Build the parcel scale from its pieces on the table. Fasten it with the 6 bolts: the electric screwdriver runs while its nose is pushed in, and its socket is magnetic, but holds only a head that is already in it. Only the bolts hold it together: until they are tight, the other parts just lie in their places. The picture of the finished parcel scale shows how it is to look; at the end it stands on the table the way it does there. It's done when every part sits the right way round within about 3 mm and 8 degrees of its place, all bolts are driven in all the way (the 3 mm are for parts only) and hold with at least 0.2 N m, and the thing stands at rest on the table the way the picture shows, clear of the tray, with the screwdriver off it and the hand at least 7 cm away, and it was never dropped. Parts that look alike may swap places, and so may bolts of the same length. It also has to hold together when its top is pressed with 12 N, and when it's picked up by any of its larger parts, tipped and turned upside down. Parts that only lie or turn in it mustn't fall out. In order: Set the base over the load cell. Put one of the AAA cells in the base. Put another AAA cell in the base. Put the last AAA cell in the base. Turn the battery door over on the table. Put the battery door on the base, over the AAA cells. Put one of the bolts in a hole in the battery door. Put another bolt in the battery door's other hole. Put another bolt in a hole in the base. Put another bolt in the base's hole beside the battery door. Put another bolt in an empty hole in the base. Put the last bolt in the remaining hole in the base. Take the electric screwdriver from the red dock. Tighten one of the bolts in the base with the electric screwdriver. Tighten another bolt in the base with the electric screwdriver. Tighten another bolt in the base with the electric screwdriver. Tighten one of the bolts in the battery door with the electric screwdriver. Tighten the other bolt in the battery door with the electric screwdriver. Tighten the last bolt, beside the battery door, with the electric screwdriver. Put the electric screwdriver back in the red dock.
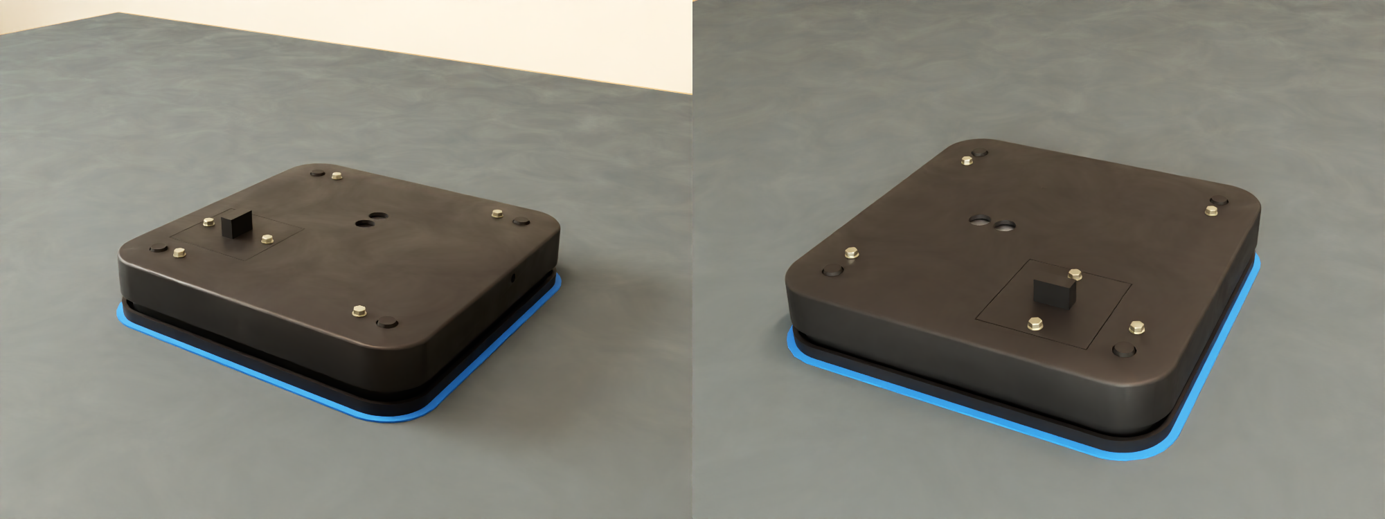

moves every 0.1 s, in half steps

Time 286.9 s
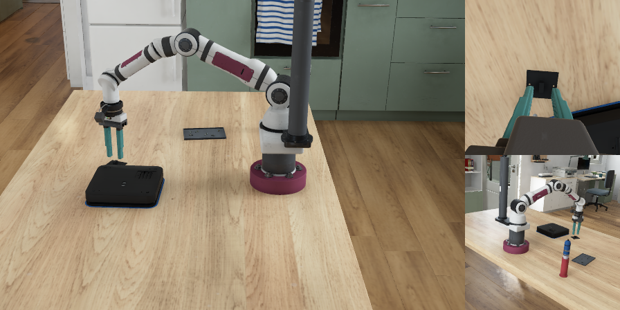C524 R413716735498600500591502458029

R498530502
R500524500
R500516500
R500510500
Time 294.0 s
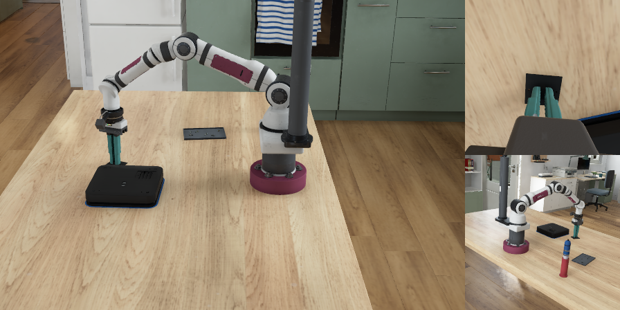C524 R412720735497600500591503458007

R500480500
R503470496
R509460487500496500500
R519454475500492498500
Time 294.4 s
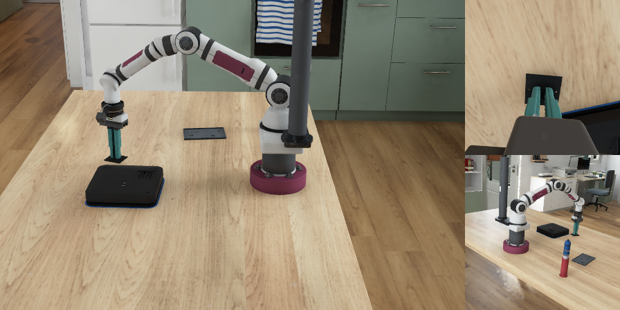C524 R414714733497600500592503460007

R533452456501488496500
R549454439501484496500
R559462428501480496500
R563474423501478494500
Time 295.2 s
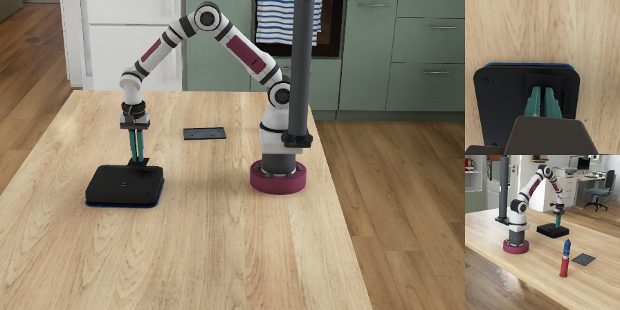C524 R436705705500600504599500487007

R541520449499486496500
R530516465499490496500
R516510481
R506504491
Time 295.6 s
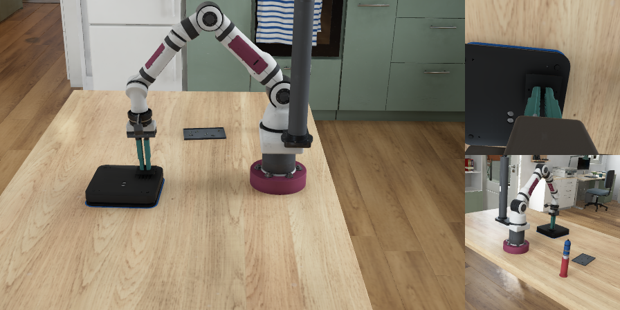C524 R441708699502600504600498493007

hold
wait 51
R500502500
R500506500
R500510500
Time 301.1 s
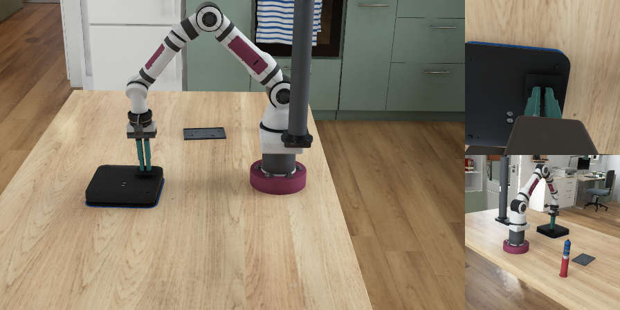C524 R441709699502600503600498493007

R500512498
R500512498
R498510498
hold
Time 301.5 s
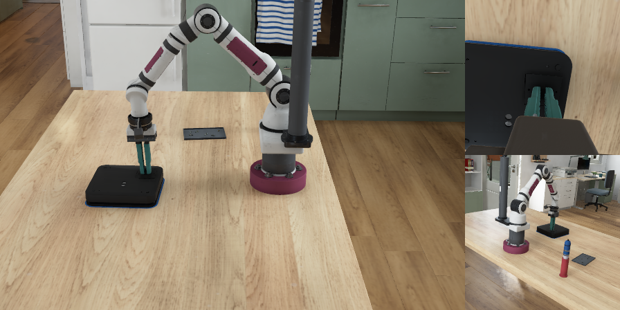C524 R441711698502600503600498493007

R498502498500502502500
R498502498
R498502498500500502500
R498502500498498502500
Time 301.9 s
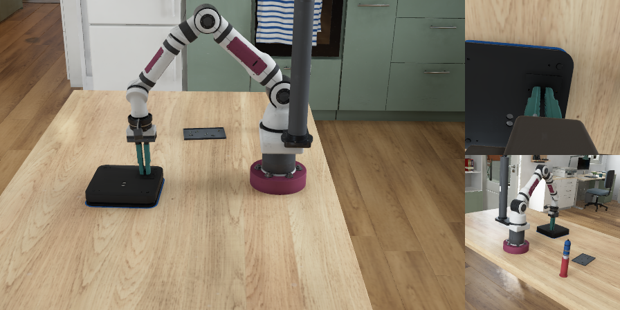C524 R441711698501600503600499492007

R500504500497500504500
R500504500497500504500
R500502500497500504500
R500502500
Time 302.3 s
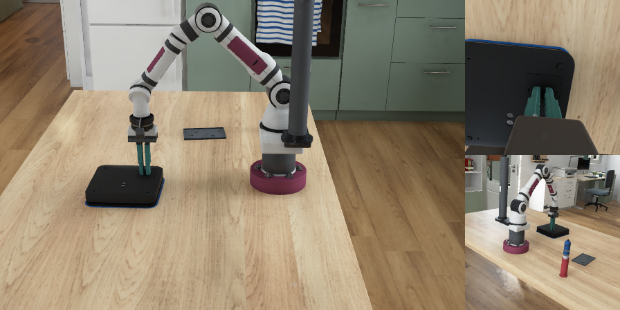C524 R441712698498600501600502492007

R500502500498500502500
R502502502
hold
R502502502
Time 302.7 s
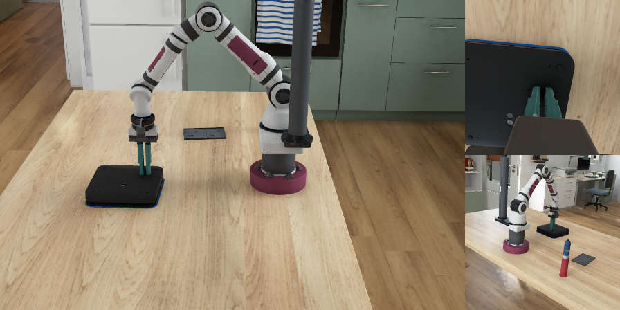C524 R441712698498600499600502492007

R502504502
hold
R502504502
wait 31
R502502502
R502502502502500498500
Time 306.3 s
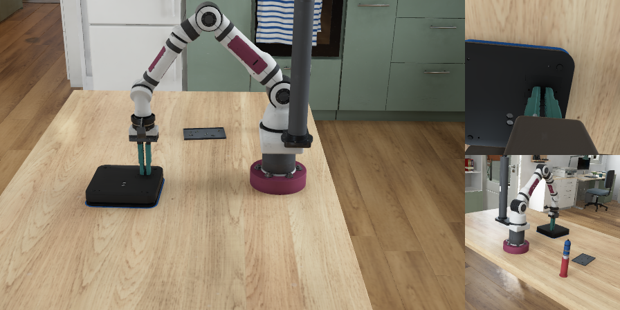C524 R441712699497600499600503492007

R502500502505500497500
R502498502505500497500
R502496502505500495500
R502496502505500495500
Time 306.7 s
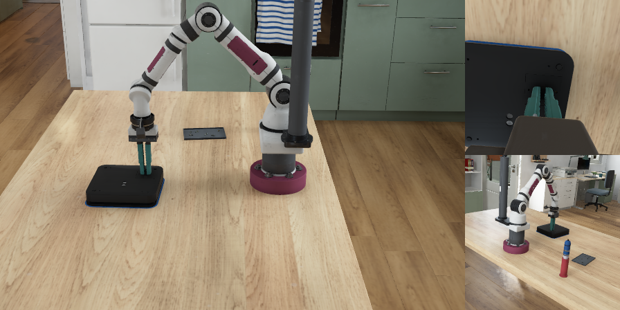C524 R441712699500600502600501492007

R500496500505500497500
R500496500502500498500
hold
hold
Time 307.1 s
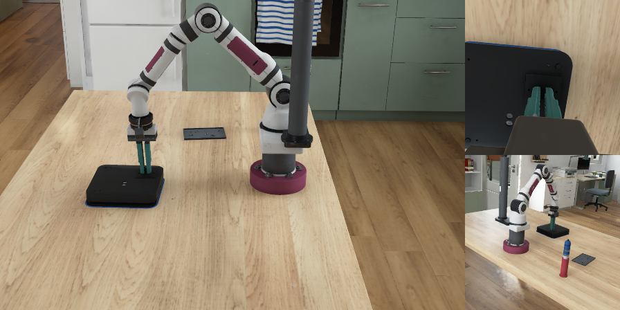C524 R441711699501600504600499493007

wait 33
R500502500
R498504498
hold
R498502498
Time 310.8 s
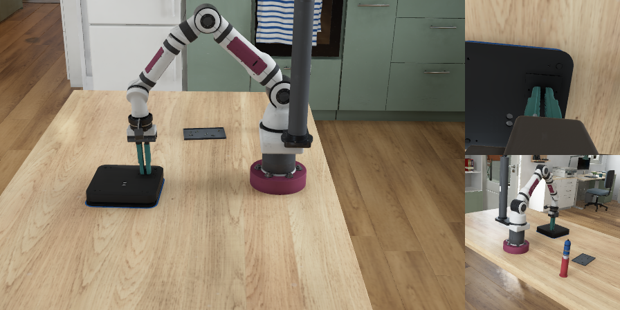C524 R441711698501600504600499493007

R498502498
hold
R498502498498500502500
hold
R500504500497500504500
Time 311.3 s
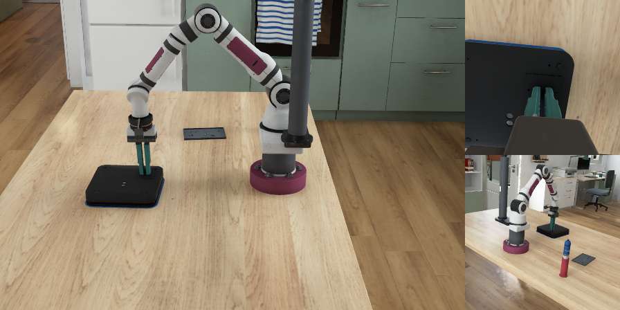C524 R441712698500600503600500492007

R500504500495500503500
R500504500495500503500
hold
R502502502500500502500
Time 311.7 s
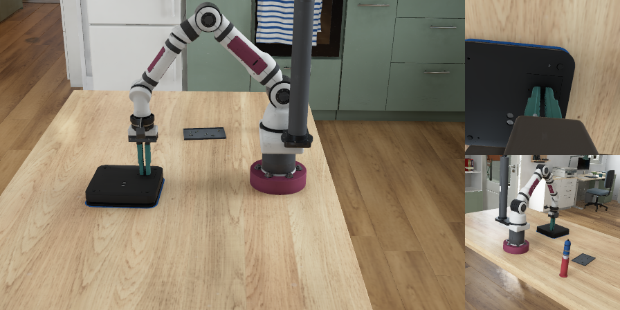C524 R441712698498600500600502492007

hold
R502504500
R502504500
hold
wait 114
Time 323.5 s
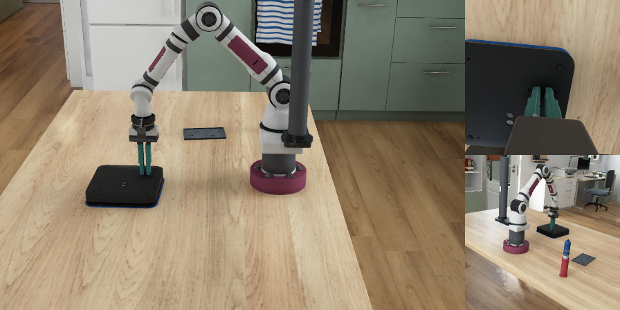C524 R441712698497600500600503493007

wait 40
R502504500500500500515
hold
hold
R500502500
hold
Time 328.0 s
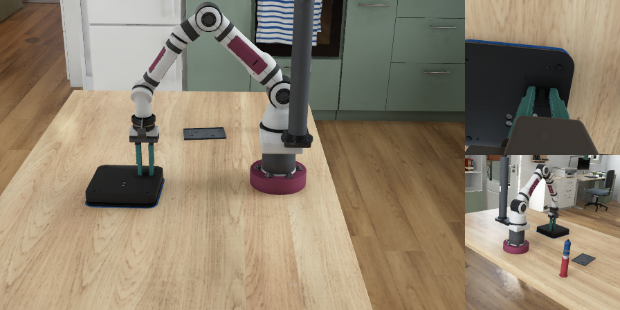C524 R441712698497600500600503492022

R500494500
R500490500
R500478500
R500468500
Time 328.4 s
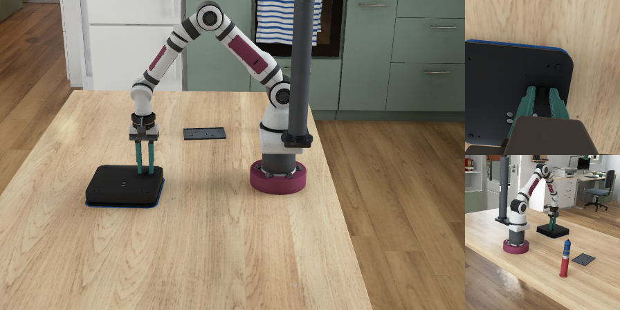C524 R441710698497600500600503493022

R500462508
R500464522500500500491
R501472545500498498500
R501482566
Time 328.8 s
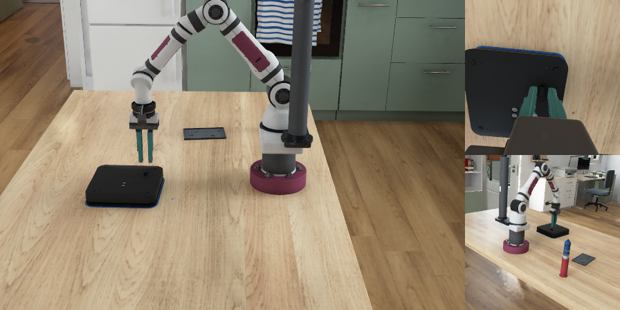C524 R441703703497600499600503493013

R503492584500496500500
R507498597
R510502604502496500500
R511502606502496498500
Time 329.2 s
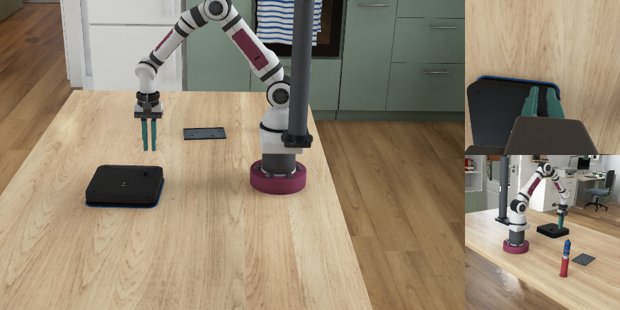C524 R442702722497600498600503495013

R515502605502496498500
R519500606
R524500605502496500500
R526502603
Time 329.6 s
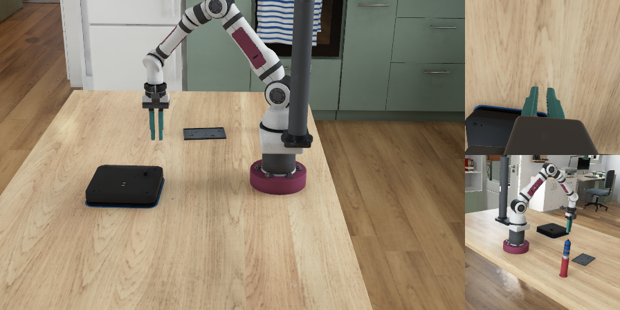C524 R446702743497600498600503498013

R528502602504496499500
R531500600504496499500
R535502601
R537504599502496500500
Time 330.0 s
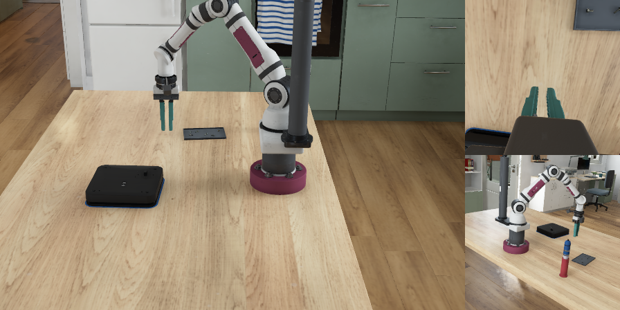C524 R452702764497600498600503500013

R541502598
R544502597502496498500
R546502593
R551502592502496498500
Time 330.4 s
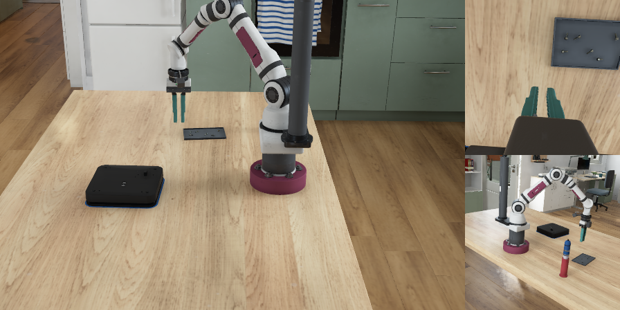C524 R461703783497600498600503503013

R555502591
R556500587502496500500
R554500578
R547502569502498498500
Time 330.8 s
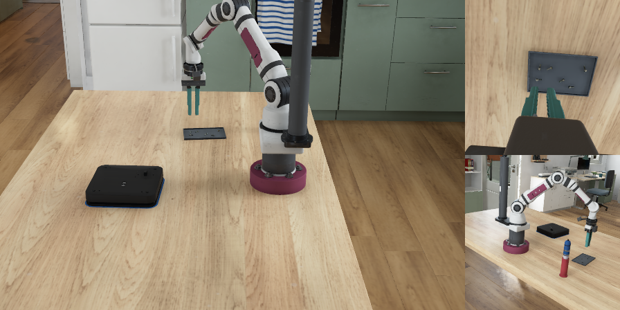C524 R472702801496600498600504506013

R535502550
R522502533502498498500
R511500517
hold
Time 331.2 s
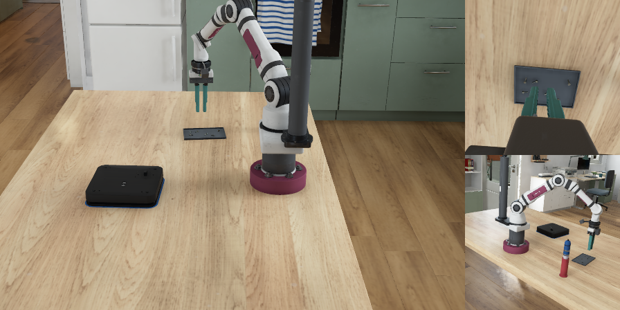C524 R477703808497600498600503507013

R502500502
hold
R500500500
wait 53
R500500500500502500500
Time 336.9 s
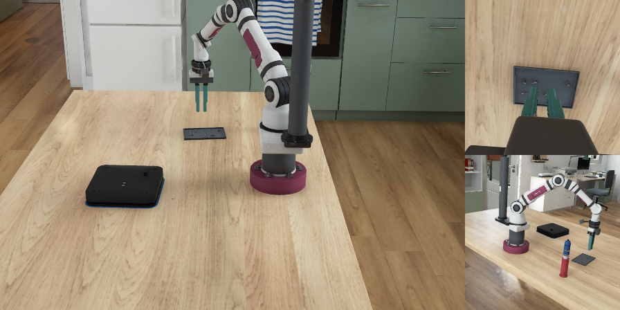C524 R477703808497600499600503506013

R498502498500508500500
R497504495500516500500
R495508493500530498500
R494512489500544498500
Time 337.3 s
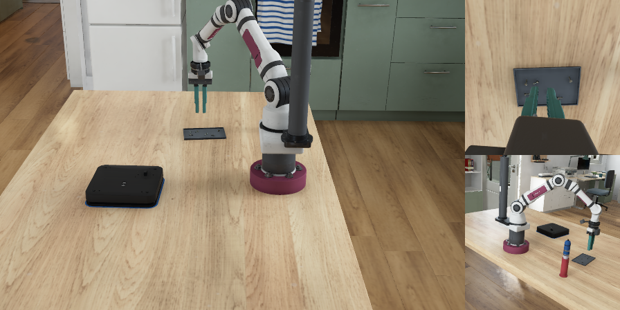C524 R477704807498600500600502490013

R491516484500556498500
R489518483502566498500
R489518483503572496500
R489518482503574496500
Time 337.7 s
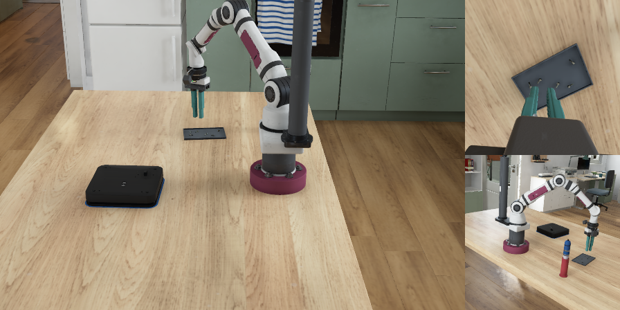C524 R475707803500600501584500446013

R489518482502572498500
R487518481502572498500
R487516481504572499500
R489516483505572497500
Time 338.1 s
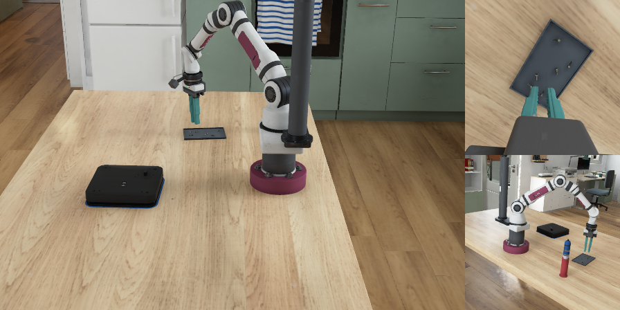C524 R473711799503600503547501411013

R491516484504564499500
R491514486502552498500
R494510491502538498500
R495506495502524500500
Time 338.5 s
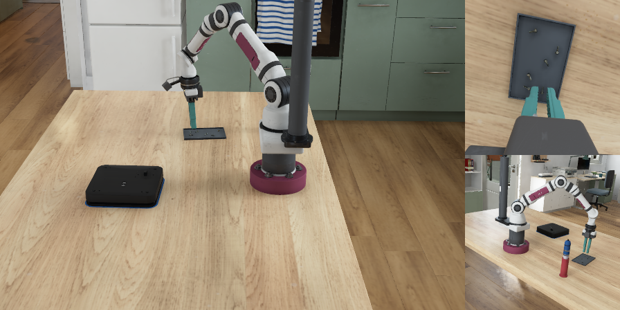C524 R472714796506600503514502401013

R498502498502512500500
hold
hold
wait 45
R498502500
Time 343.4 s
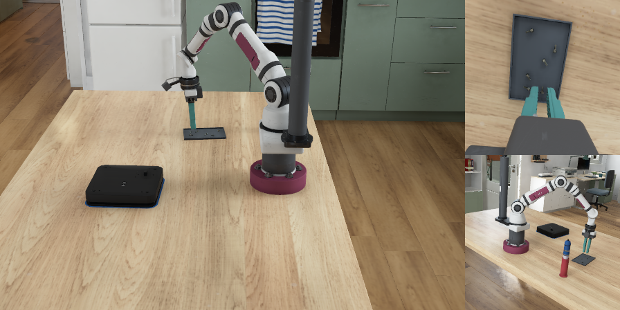C524 R471714796506600504511503401013

R496504499
R490508498
R486514497
R484520497
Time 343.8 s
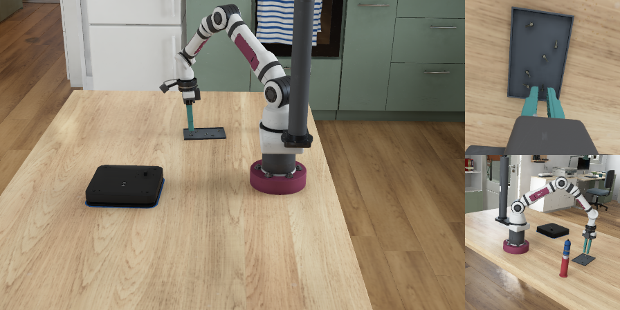C524 R469716795506600503511503401013

R486524497
R488524498
R494522499
R496514499
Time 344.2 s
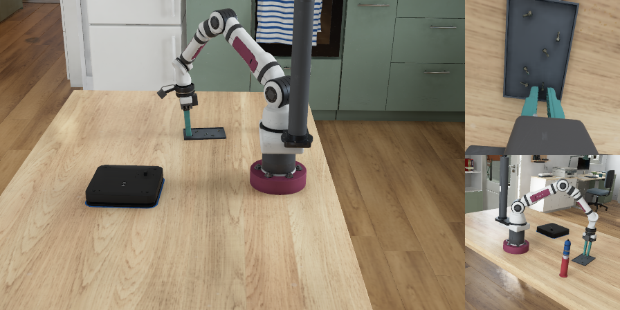C524 R467721795506600503511503401013

R498510500
R500506500
hold
hold
R502504500500500500487
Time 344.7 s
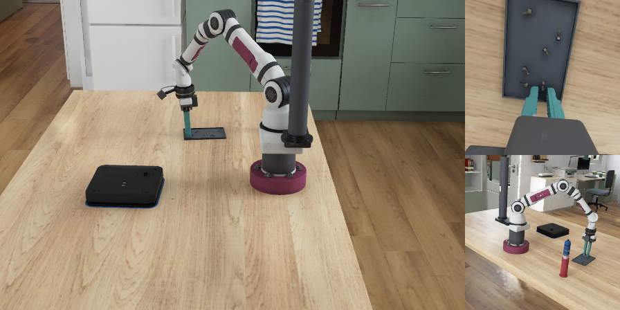C524 R467721795506600503511503401013

hold
hold
R500504500
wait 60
R500498500
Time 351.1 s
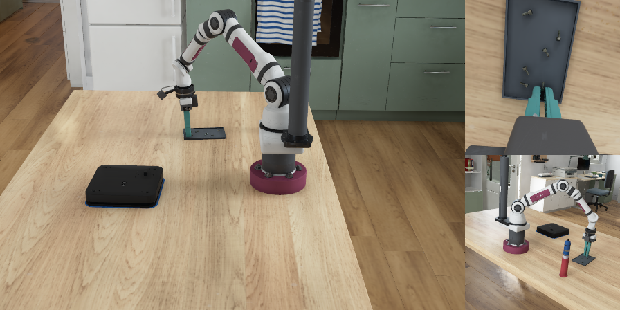C524 R467721795506600504511503401006

R500494500
R500482500
R500470498498498500500
R497464487494494501500
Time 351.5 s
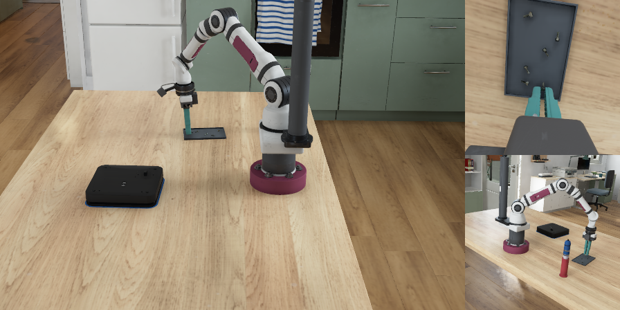C524 R467718795506600503511503401006

R494464470488490500500
R487470444482482500500
R481478423473474503500
R474484407464468507500
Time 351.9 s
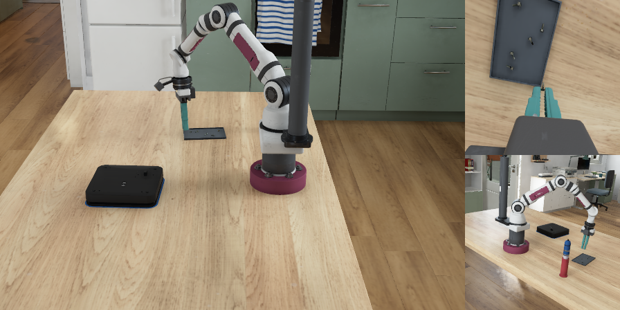C524 R465712785505600493524492403006

R470486396459464510500
R469484394457462512500
R469484392456462514500
R467482391456464518500
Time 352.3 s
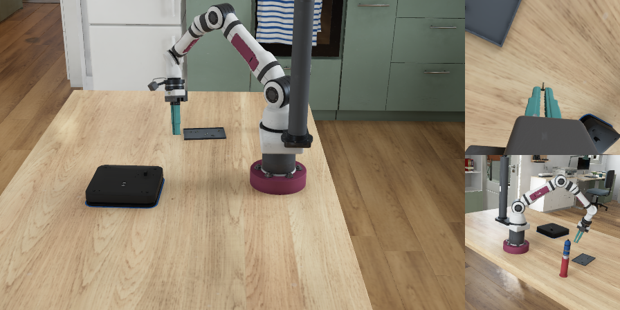C524 R458709765503594466549469418006

R467482391457464522500
R467482393456466526500
R465484393456466528500
R463486392455468530500
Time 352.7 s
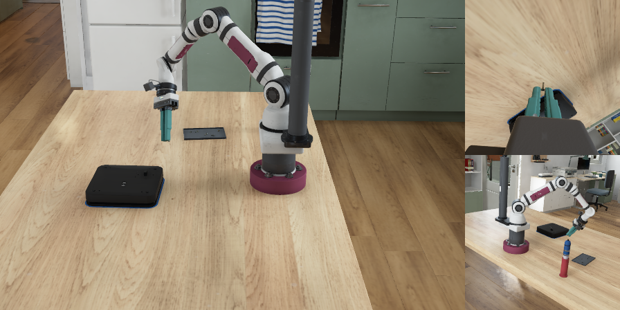C524 R451706743500581441573460445006

R462488394457470532500
R464492395456472536500
R464496395456474538500
R464502397455478542500
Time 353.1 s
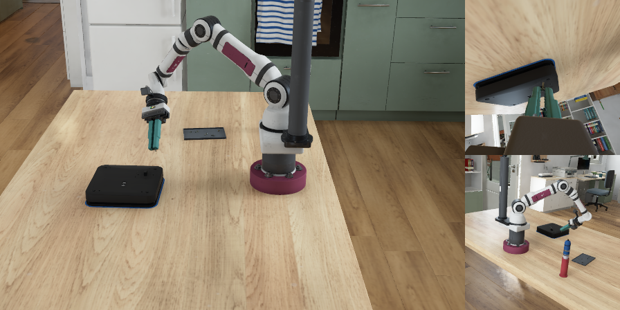C524 R444705722498560420591467473006

R465508399457480542500
R469514412461484539500
R474516425466490536500
R481514445474494527500
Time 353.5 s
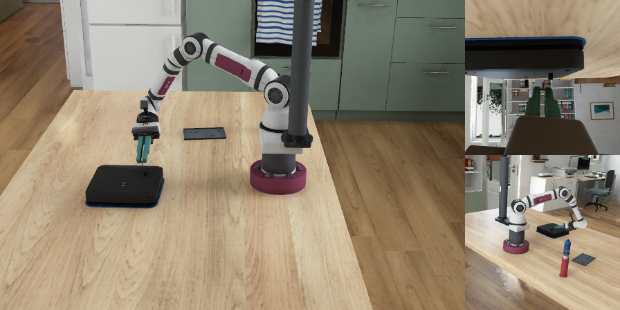C524 R437708704496535406599489491006

R487512463484498517500
R494508480492500509500
hold
hold
